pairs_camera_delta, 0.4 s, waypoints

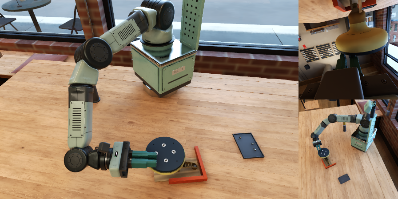R 10 183 587, 100 2 -4, 4 -68 73, 13. Camera 667, -4 -74 -67

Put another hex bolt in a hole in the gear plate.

position x=+2 y=-12 z=-8 rotation rx=-0.3 ry=-1.4 rz=+0.4
